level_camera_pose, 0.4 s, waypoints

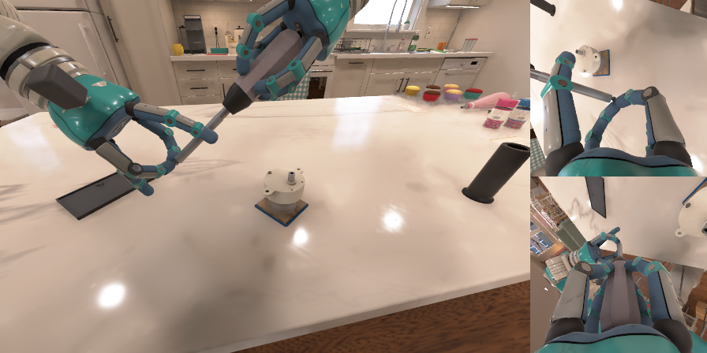R -13 38 267, -73 62 -27, 46 17 -87, 25, tips 0 -17 122, 20 0 122, 0 21 122, -19 0 122. L -124 140 223, 64 77 5, -5 11 -99, 0, tips 0 4 111, 76 0 122, 0 -6 111, -76 0 122. Base. Head -5 35. Camera 260, 0 58 82, 100 0 0
R497510317427562473546517413025t500500500i500500500m500500500r500500500 L469535306564577505495511401000t500500500i500500500m500500500r500500500 B500500500 E500500

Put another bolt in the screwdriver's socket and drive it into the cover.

R497510316426562473546517413010t502530478i459495465m507463471r535494473 Lt500494496i501500500m500512490 E501500
